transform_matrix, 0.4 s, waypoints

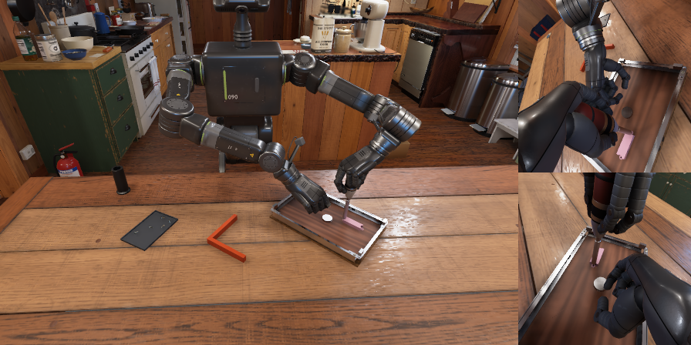R 463 219 59, -29 31 -91, 73 69 0, 4, tips 18 33 106, 18 61 108, 7 43 74, -10 41 66, -21 39 60. L 489 305 144, -4 4 -100, -15 99 4, 25, tips 15 -25 124, 24 -64 125, 6 -67 125, -10 -44 56, -22 -42 51. Base. Camera 1194 1 658, -84 5 -54, 5 100 0
right matrix: -0.623 0.727 -0.289 0.463 0.659 0.687 0.306 0.219 0.421 0.000 -0.907 0.059; gripper: 0.004; thumb: 0.018 0.033 0.106; index: 0.018 0.061 0.108; middle: 0.007 0.043 0.074; ring: -0.010 0.041 0.066; little: -0.021 0.039 0.060
left matrix: -0.987 -0.154 -0.044 0.489 -0.155 0.987 0.039 0.305 0.037 0.045 -0.998 0.144; gripper: 0.025; thumb: 0.015 -0.025 0.124; index: 0.024 -0.064 0.125; middle: 0.006 -0.067 0.125; ring: -0.010 -0.044 0.056; little: -0.022 -0.042 0.051
base: 0.000 0.000 0.000

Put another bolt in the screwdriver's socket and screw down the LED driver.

right matrix: -0.622 0.728 -0.289 0.463 0.658 0.686 0.311 0.219 0.424 0.003 -0.906 0.058
left matrix: -0.987 -0.153 -0.043 0.489 -0.155 0.987 0.039 0.305 0.037 0.045 -0.998 0.140; gripper: 0.011; thumb: 0.017 -0.054 0.113; index: 0.022 -0.056 0.123; middle: 0.005 -0.053 0.119; little: -0.021 -0.042 0.051
base: 0.000 0.001 0.000
